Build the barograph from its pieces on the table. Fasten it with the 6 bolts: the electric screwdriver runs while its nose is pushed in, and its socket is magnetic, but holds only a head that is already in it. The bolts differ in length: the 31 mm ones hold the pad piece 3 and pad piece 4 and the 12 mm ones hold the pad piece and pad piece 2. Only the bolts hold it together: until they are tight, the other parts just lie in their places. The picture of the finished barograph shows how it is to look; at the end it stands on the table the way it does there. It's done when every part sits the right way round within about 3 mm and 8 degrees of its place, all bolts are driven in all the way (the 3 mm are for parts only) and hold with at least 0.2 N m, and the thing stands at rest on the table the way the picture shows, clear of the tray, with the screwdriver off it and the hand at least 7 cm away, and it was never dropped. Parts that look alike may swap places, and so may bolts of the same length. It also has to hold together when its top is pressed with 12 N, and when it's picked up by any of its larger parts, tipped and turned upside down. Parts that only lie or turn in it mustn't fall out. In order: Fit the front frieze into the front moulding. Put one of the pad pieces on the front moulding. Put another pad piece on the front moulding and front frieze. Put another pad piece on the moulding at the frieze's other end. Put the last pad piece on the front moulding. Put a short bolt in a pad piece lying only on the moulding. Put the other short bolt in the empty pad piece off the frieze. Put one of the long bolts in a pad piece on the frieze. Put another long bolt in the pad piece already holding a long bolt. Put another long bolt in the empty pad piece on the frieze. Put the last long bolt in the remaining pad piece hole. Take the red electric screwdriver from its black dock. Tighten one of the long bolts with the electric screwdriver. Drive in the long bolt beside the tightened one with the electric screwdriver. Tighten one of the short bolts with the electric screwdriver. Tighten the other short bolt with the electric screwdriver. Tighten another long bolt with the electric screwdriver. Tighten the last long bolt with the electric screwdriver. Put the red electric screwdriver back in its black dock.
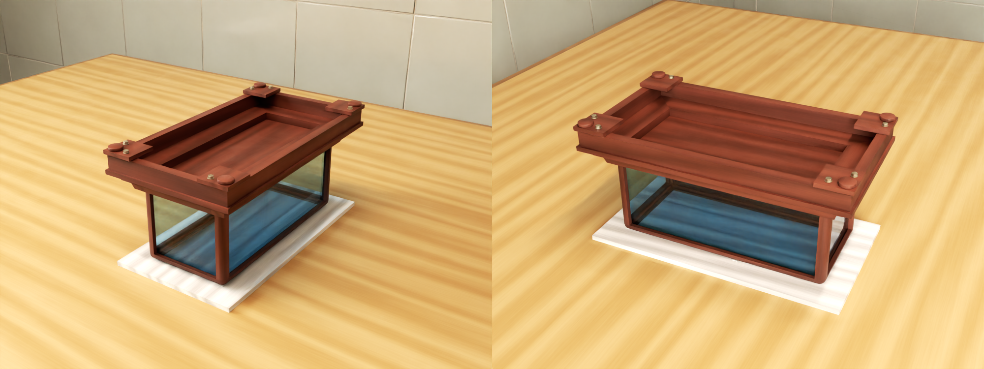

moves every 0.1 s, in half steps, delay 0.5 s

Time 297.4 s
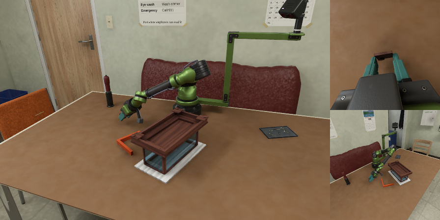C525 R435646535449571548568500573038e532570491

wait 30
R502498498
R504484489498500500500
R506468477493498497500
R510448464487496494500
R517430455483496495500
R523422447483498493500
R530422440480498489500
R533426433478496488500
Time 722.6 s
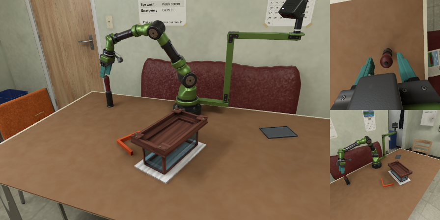C525 R400603597467594509529501596056e486535555

hold
hold
hold
hold
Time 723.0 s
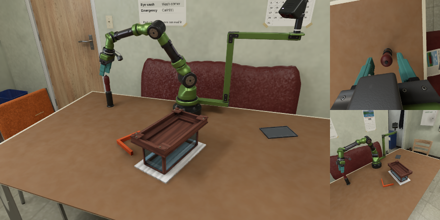C525 R400602597467594509529501596056e486535555

hold
hold
hold
hold
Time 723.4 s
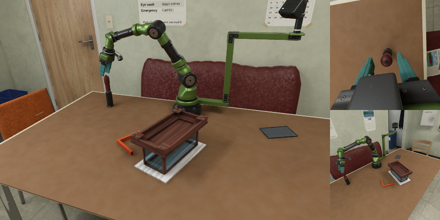C525 R400602597467594509529501596056e486535555

hold
hold
hold
hold
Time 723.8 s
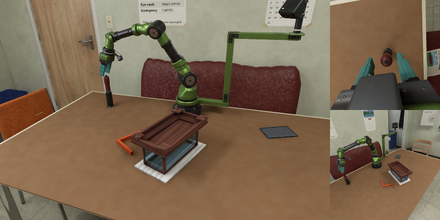C525 R400602597467594509529501596056e486535555

done
